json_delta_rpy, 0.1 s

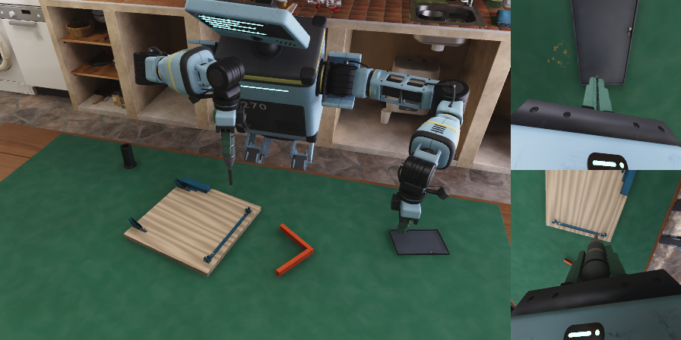R 512 -9 286, 0 -3 -100, -97 -26 0, 35. L 455 492 45, 0 1 -100, 100 4 0, 2. Base. Camera 1361 321 889, -76 -23 -60, -28 96 -1

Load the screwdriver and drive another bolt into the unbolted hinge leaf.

{"right": {"rotation": {"roll": 0.0, "pitch": 0.0, "yaw": -1.0}, "grip": 0.23}, "left": {"position": {"x": -0.7, "y": -1.1, "z": 5.4}, "rotation": {"roll": -0.4, "pitch": -0.1, "yaw": -0.4}, "grip": 0.00}}
